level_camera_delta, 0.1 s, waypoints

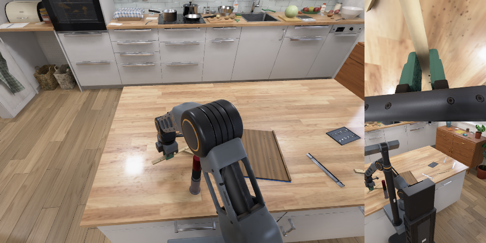R -63 653 487, -1 100 -1, 50 0 -87, 16. Base. Camera 743, 0 68 73, 100 0 0

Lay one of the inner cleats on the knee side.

R610493514500527499493 B500500500
